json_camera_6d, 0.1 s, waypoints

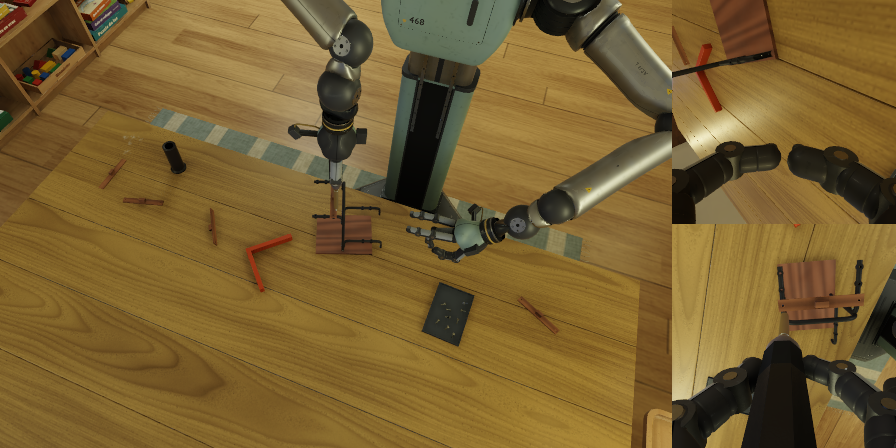R -1 -111 1011, -3 53 85, 2 -84 53, 21, tips 0 -21 144, 23 77 145, 0 18 145, -23 78 145. L 237 61 1168, -74 28 62, 62 63 46, 3, tips 0 12 129, 23 -102 129, 0 -10 131, -23 -99 132. Base. Camera 1143, 0 -53 -85
{"right": {"position": [-0.001, -0.111, 1.011], "rotation": [-0.999, -0.030, -0.013, 0.018, -0.845, 0.535], "gripper": 0.021, "thumb": [0.000, -0.021, 0.144], "index": [0.023, 0.077, 0.145], "middle": [0.000, 0.018, 0.145], "ring": [-0.023, 0.078, 0.145]}, "left": {"position": [0.237, 0.061, 1.168], "rotation": [0.262, -0.722, 0.640, 0.624, 0.632, 0.459], "gripper": 0.003, "thumb": [0.000, 0.012, 0.129], "index": [0.023, -0.102, 0.129], "middle": [0.000, -0.010, 0.131], "ring": [-0.023, -0.099, 0.132]}, "base": [0.000, 0.000, 0.000]}

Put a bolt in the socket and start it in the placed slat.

{"right": {"position": [0.000, -0.110, 1.012], "rotation": [-0.999, -0.032, -0.013, 0.020, -0.845, 0.535], "gripper": 0.007, "thumb": [0.000, -0.001, 0.136], "index": [0.023, 0.078, 0.145], "middle": [0.000, -0.012, 0.131], "ring": [-0.023, 0.078, 0.145]}, "left": {"position": [0.244, 0.083, 1.170], "rotation": [0.098, -0.841, 0.532, 0.757, 0.410, 0.508], "gripper": 0.005, "thumb": [0.000, 0.011, 0.129], "index": [0.023, -0.103, 0.129], "middle": [0.000, -0.010, 0.131], "ring": [-0.023, -0.103, 0.128]}, "base": [0.000, 0.000, 0.000]}
